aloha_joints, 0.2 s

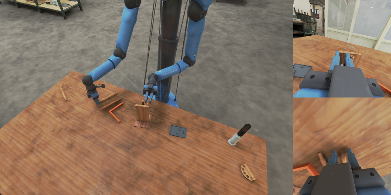R joints 14 24 64 0 -87 13, 561 -335 791, 1 1 -100, -46 -89 -1, 34. L joints -39 -11 96 -91 -55 94, 506 95 957, 96 26 -1, 26 -96 -2, 19. Torso joints 720. Base. Camera 1077 361 1724, -59 -28 -76, -43 90 -1
[-0.685, -0.192, 1.683, -1.584, -0.967, 1.638, 0.20, 0.245, 0.414, 1.109, 0.000, -1.525, 0.235, 0.36, 0.720, 0.000, 0.000, 0.000]

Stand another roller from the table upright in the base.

[-0.685, -0.193, 1.684, -1.583, -0.967, 1.636, 0.20, 0.247, 0.424, 1.056, 0.000, -1.480, 0.232, 0.36, 0.720, 0.000, 0.000, 0.000]
